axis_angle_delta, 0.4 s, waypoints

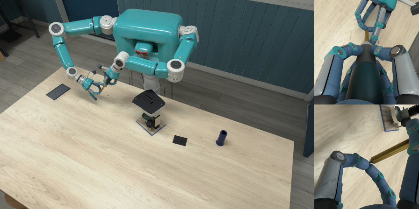R 378 -228 120, 0 82 -57, 98 12 17, 0, tips 0 -5 111, 75 0 122, 0 6 111, -76 0 121. L 378 -149 243, 0 -56 -83, -33 -78 53, 22, tips 0 17 123, 16 0 123, 0 -19 122, -18 0 122. Base. Camera 1212 430 1079, -64 -21 -74, -29 96 -1

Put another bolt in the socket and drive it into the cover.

right position: 0.0 0.1 0.1; rotation: 0.75 -0.50 0.43 0.1; gripper: 0.0; thumb: 0.0 1.4 -1.3; index: 0.0 0.0 0.0; middle: 0.0 -2.2 -2.3; ring: 0.0 0.0 0.0
left position: -0.3 0.0 -0.1; rotation: 0.00 0.56 0.83 34.3; gripper: 0.8; thumb: 0.0 -2.0 -1.2; index: -3.0 -0.9 -2.1; middle: -0.1 3.3 -2.3; ring: 2.9 -0.9 -1.9
base: 0.0 0.0 0.0
